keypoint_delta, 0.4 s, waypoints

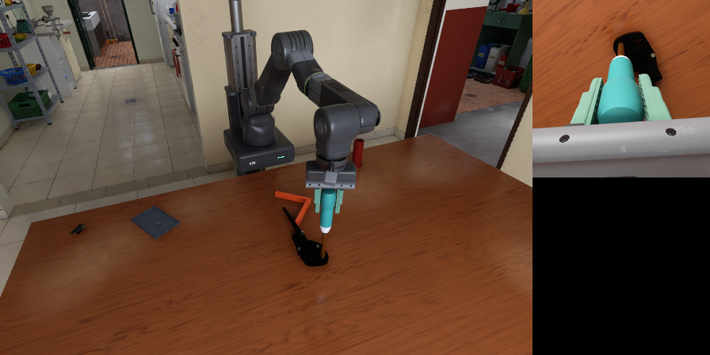R 129 501 622, -1 100 1, -99 -1 11, 37. Base. Camera 703, -2 55 84, 100 4 0

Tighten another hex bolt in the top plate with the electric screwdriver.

R498504504466499503538500496 B500500500
